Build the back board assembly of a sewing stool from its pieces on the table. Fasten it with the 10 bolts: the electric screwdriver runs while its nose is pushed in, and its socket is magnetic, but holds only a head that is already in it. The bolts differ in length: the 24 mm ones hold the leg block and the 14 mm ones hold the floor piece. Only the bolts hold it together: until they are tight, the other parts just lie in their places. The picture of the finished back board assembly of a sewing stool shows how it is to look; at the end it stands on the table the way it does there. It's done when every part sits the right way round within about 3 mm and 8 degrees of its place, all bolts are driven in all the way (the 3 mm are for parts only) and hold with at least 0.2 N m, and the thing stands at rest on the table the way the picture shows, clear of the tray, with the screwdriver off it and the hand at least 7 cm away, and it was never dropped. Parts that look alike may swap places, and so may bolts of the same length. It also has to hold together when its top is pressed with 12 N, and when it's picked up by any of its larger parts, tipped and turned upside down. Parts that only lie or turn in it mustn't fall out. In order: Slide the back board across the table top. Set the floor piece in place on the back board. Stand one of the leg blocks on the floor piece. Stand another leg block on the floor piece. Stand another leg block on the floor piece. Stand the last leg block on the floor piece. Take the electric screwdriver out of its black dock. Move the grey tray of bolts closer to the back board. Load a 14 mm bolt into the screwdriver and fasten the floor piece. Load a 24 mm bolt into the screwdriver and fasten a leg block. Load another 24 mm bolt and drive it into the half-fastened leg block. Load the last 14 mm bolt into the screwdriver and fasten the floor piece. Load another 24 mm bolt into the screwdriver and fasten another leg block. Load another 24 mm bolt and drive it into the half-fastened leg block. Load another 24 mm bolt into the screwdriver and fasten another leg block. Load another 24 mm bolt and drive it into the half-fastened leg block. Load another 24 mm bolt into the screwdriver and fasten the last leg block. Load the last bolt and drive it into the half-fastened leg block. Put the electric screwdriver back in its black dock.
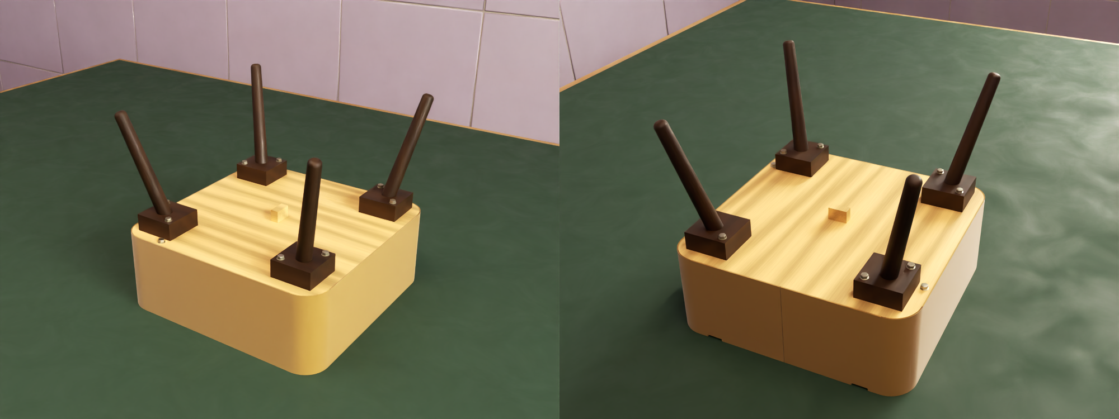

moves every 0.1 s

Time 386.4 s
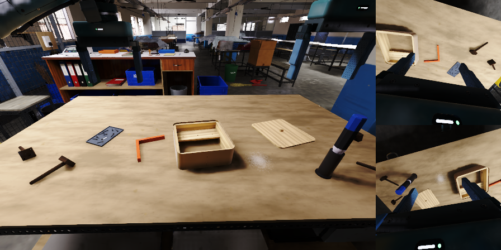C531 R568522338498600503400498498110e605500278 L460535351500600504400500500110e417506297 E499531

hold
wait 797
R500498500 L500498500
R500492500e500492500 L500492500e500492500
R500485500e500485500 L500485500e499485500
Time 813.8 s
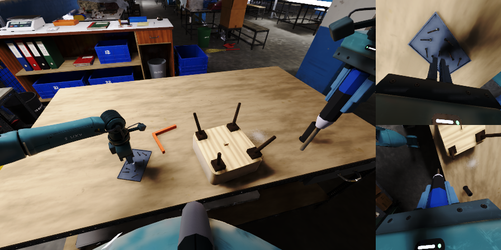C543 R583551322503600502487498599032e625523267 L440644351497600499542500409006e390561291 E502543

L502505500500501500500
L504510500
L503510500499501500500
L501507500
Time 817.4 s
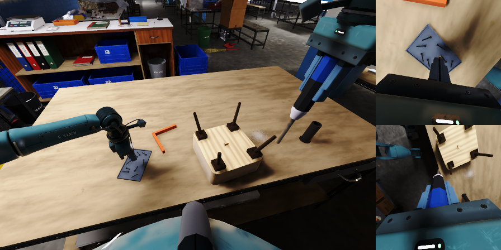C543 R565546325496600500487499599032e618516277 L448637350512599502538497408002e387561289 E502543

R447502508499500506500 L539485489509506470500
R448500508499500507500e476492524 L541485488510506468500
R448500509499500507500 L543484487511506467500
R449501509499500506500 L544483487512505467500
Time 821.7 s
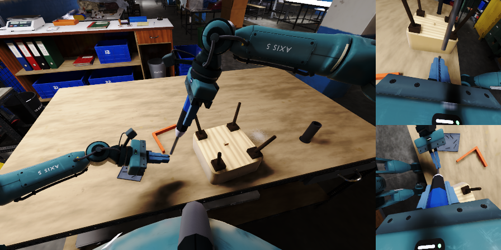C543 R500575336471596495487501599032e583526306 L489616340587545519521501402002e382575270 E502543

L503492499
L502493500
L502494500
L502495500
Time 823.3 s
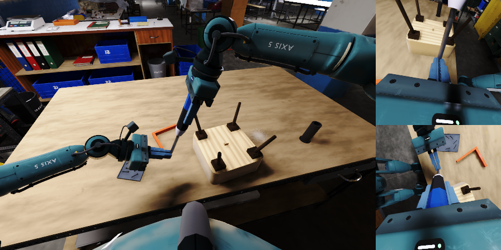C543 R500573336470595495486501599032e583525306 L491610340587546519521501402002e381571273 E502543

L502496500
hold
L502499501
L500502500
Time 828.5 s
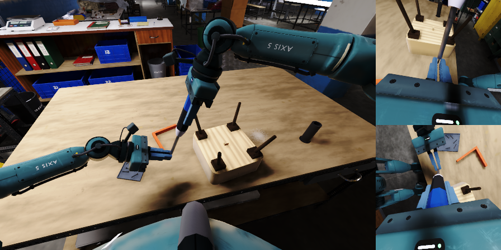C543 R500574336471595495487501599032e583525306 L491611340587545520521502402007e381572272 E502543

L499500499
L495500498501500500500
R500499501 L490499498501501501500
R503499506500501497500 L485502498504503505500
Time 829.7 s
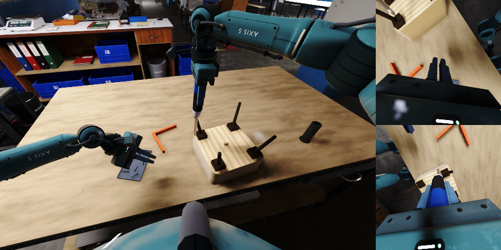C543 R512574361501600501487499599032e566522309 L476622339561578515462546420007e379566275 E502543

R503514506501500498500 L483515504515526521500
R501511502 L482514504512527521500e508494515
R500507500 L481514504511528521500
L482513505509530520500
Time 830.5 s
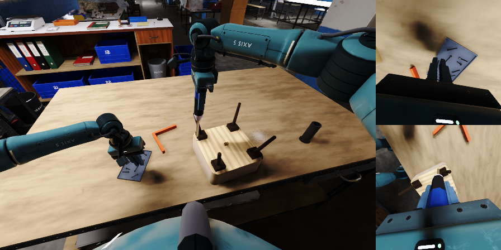C543 R512580362502600502487498599032e566524310 L459639336516598506401516499007e388563288 E502543

R500499500 L486509503500525514500
L490507502500518510500
L494505501500511506500
L497502501500505503500
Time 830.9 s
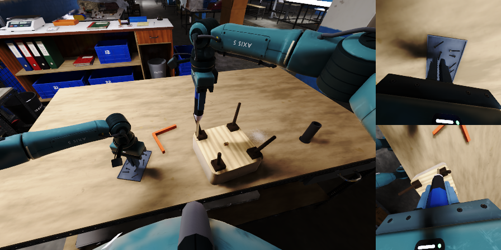C543 R512580362502600502487498599032e566525310 L452643335502600504404501527007e391563291 E502543

hold
hold
L500500500500500500500
hold
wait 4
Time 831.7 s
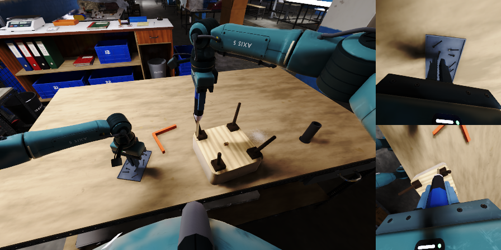C543 R512580362502600502487498599032e566525310 L452644335501600504404500529007e391563292 E502543

hold
hold
hold
hold
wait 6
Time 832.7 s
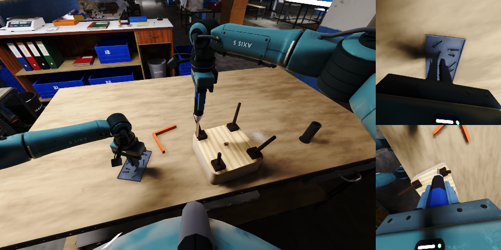C543 R512580362502600502487498599032e566525310 L452644335501600504404500529007e391563292 E502543

hold
hold
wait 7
R501500499 L500503499
R501502499 L499508497
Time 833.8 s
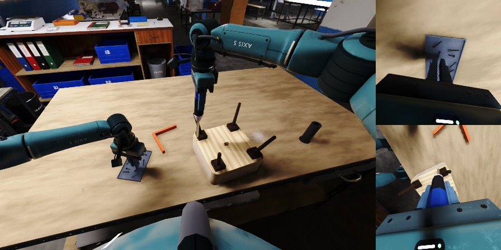C543 R513581362502600502487498599032e566525310 L452645335501600504404500529007e391563292 E502543

R501503499 L499510497
R500503499 L500510499
R500502499 L500509500
R500501500 L500507500
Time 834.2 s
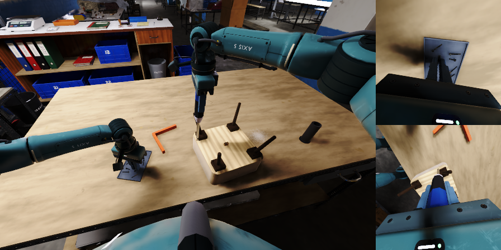C543 R513582362502600502487498599032e566525310 L452649334501600503404500529007e392565291 E502543

R501501500 L500504500
L501503500
L500502500
L500501500
hold
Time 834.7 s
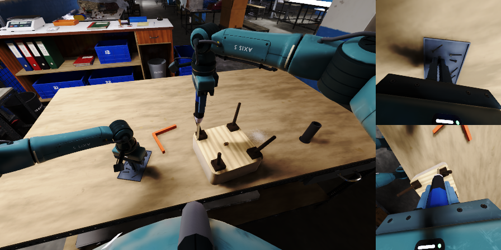C543 R513583362502600502487498599032e567526310 L452650335501600504404500529007e392566292 E502543

hold
hold
hold
hold
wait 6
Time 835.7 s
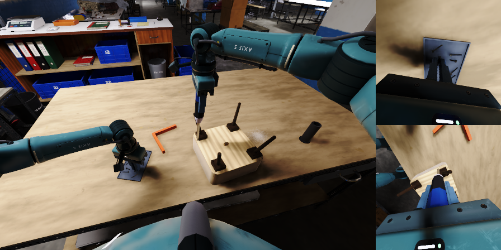C543 R513583362502600502487498599032e567526310 L452650335501600504404500529007e392566292 E502543

hold
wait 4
R499499500
R499499501
hold
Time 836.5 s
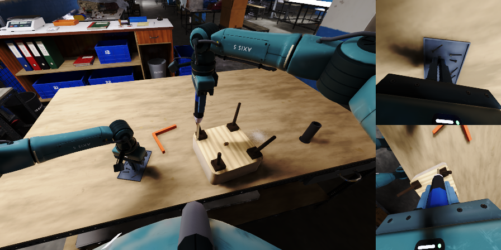C543 R513583362502600502487498599032e566526310 L452650335501600504404500529007e392566292 E502543

hold
hold
hold
hold
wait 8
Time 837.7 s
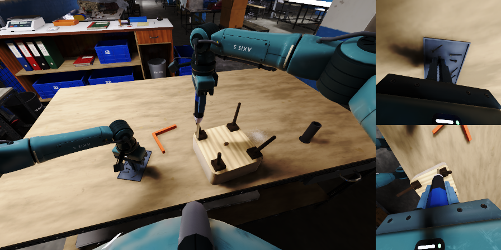C543 R513583362502600502487498599032e566526310 L452650335501600504404500529007e392566292 E502543

hold
hold
hold
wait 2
R500500500 L500501500500500500497
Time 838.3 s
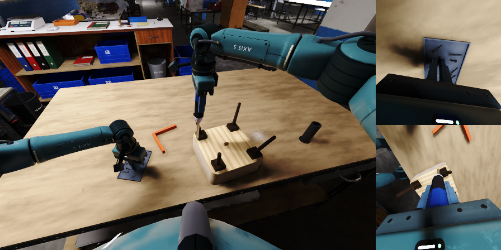C543 R513583362502600502487498599032e566526310 L452650335501600504404500529007e392566292 E502543

R499502499
R499503499
R500502500
hold
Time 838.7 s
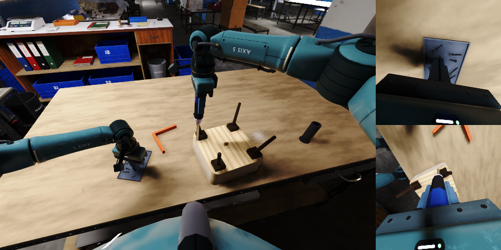C543 R513584362502600502487498599032e566526310 L452650335501600504404500529002e393566292 E502543

hold
hold
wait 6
R500501500
R500504500
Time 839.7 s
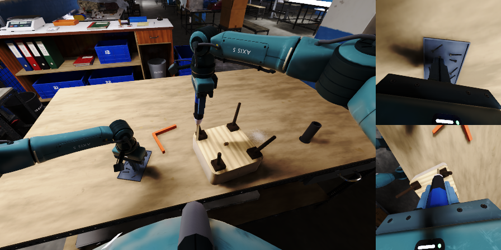C543 R513585362502600502487498599032e566527310 L452650335501600504404500529002e392566292 E502543

R500506500
R500506500
R500508500
hold
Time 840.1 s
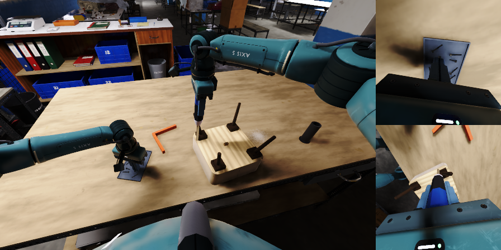C543 R513586362502600503487498599032e566528311 L452650335501600504404500529002e393566292 E502543

R500506500
hold
hold
R500506500
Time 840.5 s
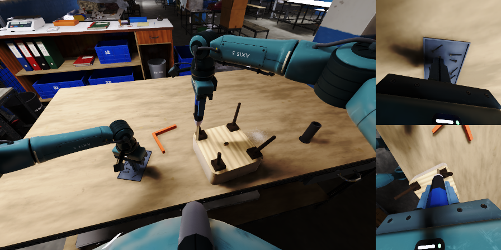C543 R513586362502600503487498599032e566528311 L452650335501600504404500529002e393566292 E502543

hold
R500506500
hold
R500506500
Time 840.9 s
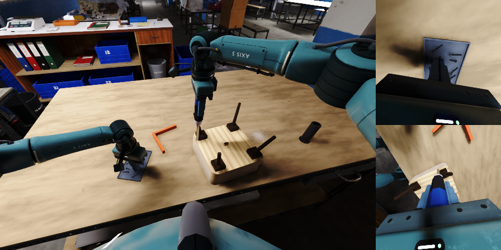C543 R513587363502600503487498599032e566528311 L452650335501600504404500529002e393566292 E502543

hold
R500507500
hold
hold
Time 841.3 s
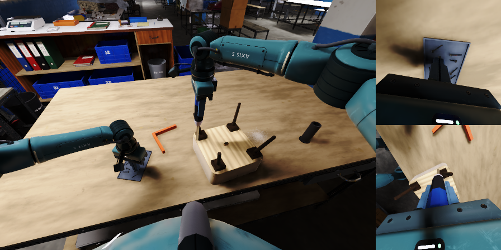C543 R513587363502600503487498599032e566528311 L452650335501600504404500529002e393566292 E502543

hold
hold
hold
hold
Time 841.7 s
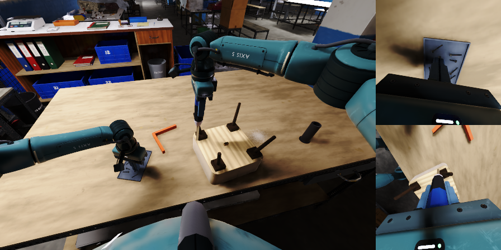C543 R513587363502600503487498599032e566528311 L452650335501600504404500529002e393566292 E502543

hold
hold
R500506500
R500507500
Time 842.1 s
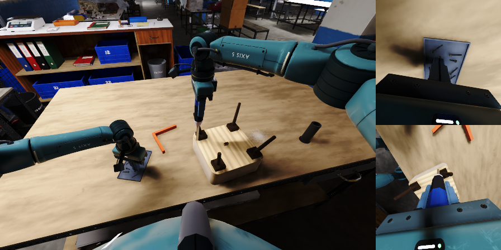C543 R513587363502600503487498599032e566528311 L452650335501600504404500529002e393566292 E502543

hold
hold
hold
hold
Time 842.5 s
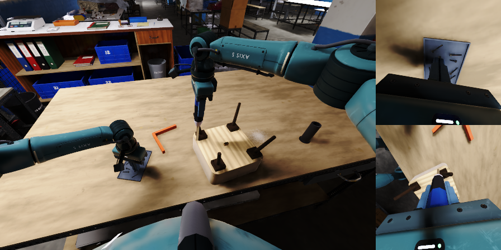C543 R513587363502600503487498599032e566528311 L452650335501600504404500529002e393566292 E502543

hold
hold
hold
hold
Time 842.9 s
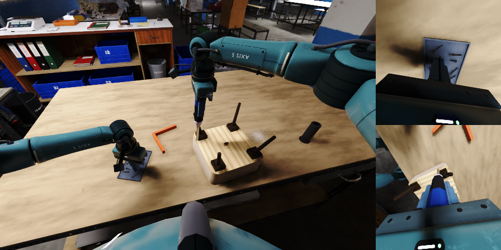C543 R513587363502600503487498599032e566528311 L452650335501600504404500529002e393566292 E502543

R500507500
hold
hold
hold
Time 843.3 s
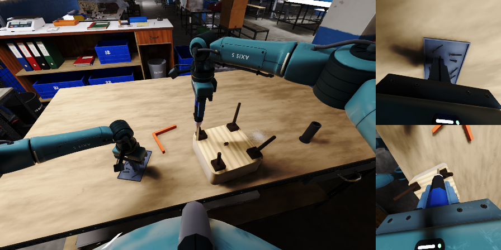C543 R513587363502600503487498599032e566528311 L452650335501600504404500529002e393566292 E502543

hold
hold
hold
hold
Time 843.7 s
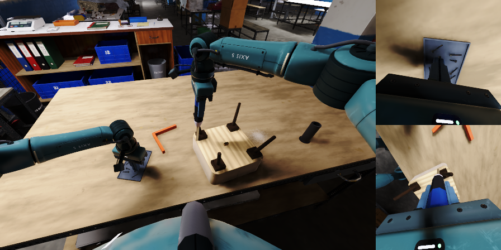C543 R513588363502600502487498599032e566528311 L452650335501600504404500529002e393566292 E502543

hold
hold
R501507500
hold
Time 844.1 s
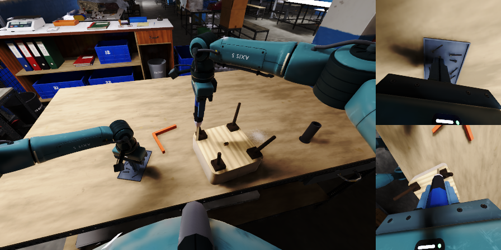C543 R513588363502600503487498599032e566528311 L452650335501600504404500529002e393566292 E502543

hold
R500506500
hold
hold
hold
